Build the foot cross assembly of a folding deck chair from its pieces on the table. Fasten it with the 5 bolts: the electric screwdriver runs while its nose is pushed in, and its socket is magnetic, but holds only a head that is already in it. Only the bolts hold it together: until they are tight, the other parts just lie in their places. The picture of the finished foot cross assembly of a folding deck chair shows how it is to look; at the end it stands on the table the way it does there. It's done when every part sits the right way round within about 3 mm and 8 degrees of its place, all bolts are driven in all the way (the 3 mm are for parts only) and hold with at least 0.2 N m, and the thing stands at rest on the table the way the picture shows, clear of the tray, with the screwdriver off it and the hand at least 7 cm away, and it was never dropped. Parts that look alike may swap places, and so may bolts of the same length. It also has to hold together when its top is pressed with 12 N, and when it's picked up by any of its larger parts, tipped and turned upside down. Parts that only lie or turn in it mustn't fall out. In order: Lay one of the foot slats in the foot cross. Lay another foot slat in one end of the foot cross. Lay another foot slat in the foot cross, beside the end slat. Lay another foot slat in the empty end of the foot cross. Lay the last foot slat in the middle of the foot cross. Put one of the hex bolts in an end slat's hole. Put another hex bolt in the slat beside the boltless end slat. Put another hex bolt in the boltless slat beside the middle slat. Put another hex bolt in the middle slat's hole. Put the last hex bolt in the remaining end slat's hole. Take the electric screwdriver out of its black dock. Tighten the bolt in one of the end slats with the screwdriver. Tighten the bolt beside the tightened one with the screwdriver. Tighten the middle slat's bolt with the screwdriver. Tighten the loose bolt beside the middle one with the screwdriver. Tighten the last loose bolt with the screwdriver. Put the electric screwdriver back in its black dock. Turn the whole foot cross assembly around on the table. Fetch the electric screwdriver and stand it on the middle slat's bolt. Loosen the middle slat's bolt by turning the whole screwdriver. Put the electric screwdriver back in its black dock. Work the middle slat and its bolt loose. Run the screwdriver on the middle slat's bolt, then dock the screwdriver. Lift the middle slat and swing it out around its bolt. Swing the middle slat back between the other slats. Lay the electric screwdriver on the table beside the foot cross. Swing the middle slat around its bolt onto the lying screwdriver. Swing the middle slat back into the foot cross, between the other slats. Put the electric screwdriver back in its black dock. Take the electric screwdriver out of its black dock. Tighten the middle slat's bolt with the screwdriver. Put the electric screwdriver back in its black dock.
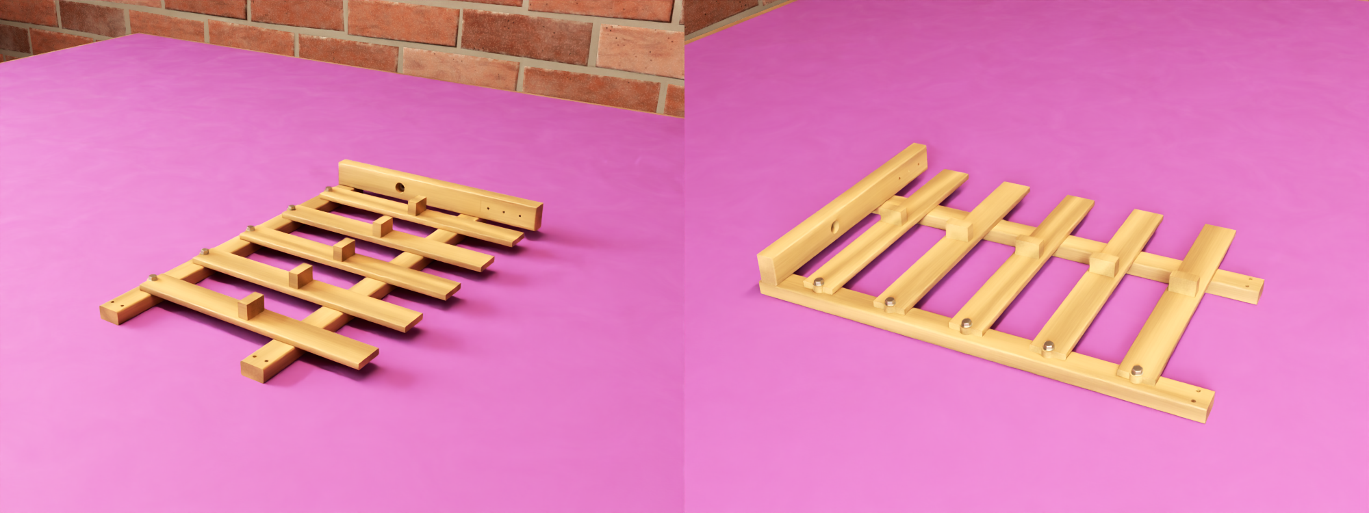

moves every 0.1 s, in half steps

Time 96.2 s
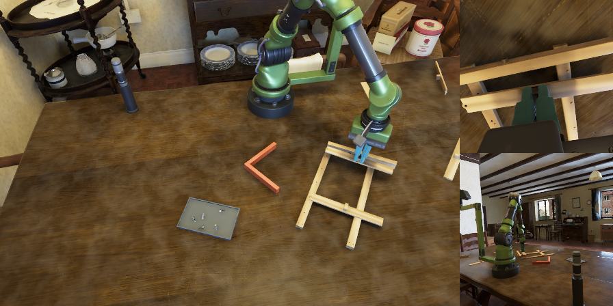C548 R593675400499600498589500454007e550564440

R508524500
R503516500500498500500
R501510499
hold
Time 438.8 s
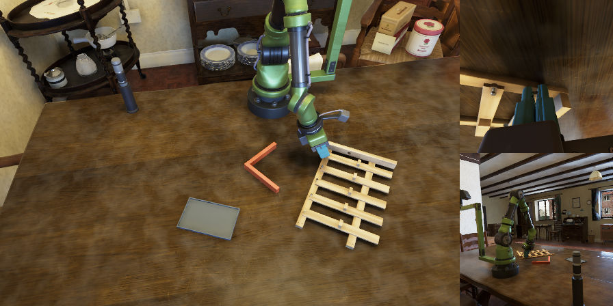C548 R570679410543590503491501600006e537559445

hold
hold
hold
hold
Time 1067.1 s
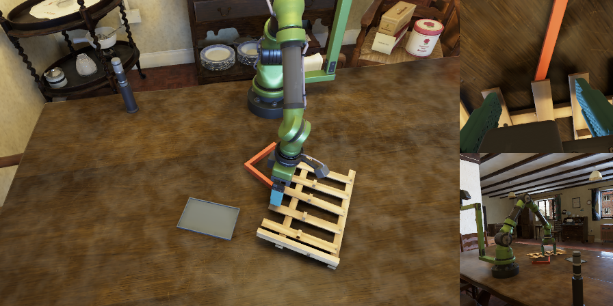C548 R534677377496600502540500592094e534566433

R504500502500502500460
R507500502500502500460
R508500500500502500460
R511500500500502500471
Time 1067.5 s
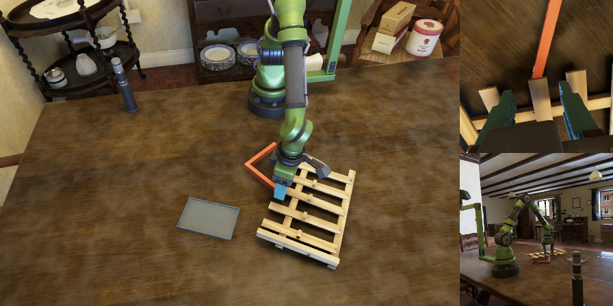C548 R535677377496600502542500591054e534566433

R511498500500502500500
R508498500500502500500
R504500499500502500500
R503500500
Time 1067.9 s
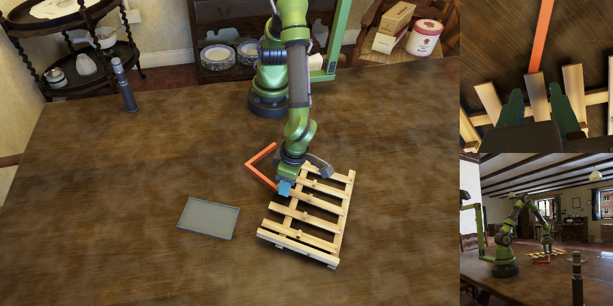C548 R537676377496600502543500590034e535566433

hold
R500502500
R500506500e493504496
R500510500
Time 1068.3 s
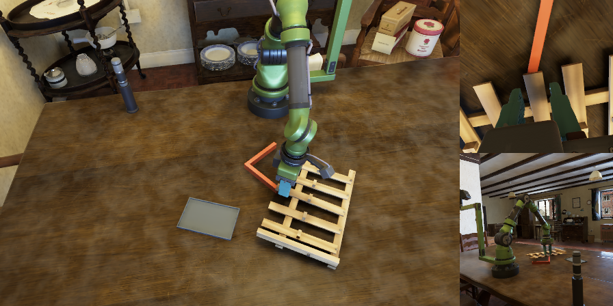C548 R537677377496600502543500590034e535566433

R499512499
R500514500
R500512500
R501510501
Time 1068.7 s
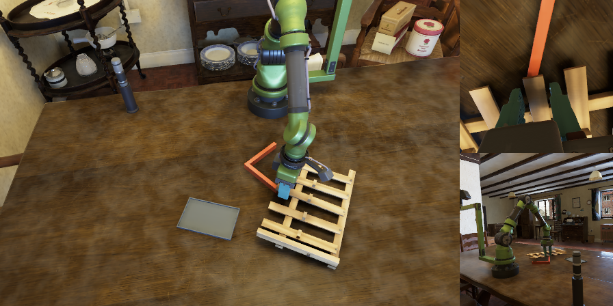C548 R537680377496600502543500590034e535568431

R500508500
R500504500
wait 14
R500500500500500500466
hold
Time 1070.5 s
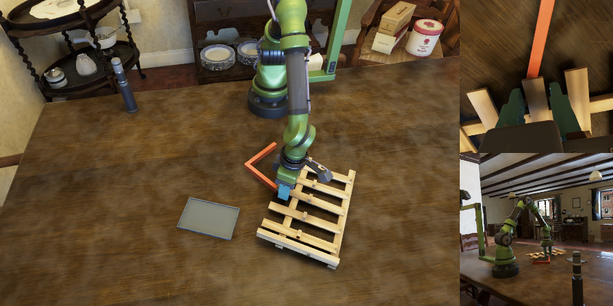C548 R537681377496600502543500590034e535568431

hold
hold
hold
hold
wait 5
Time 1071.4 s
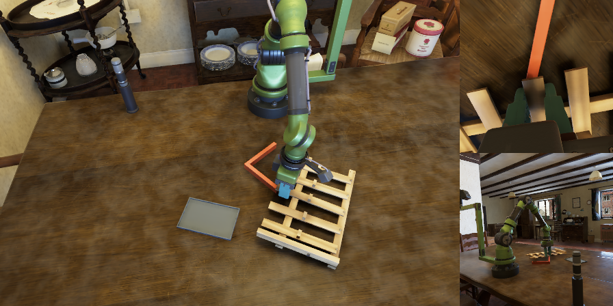C548 R537681377496600502543500590022e535568431

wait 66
R500500500501500501500
R501498499
hold
R504498499501500501500
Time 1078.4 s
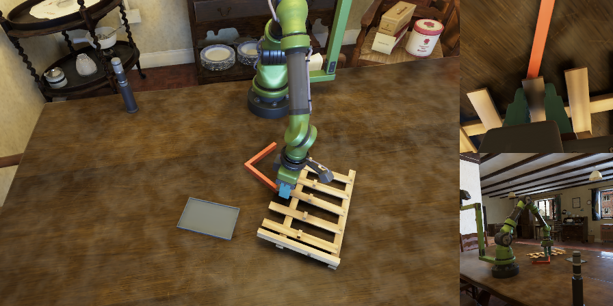C548 R537681377495600502543500590022e535568431

R509498497
R512498495
R516500493
R517500492
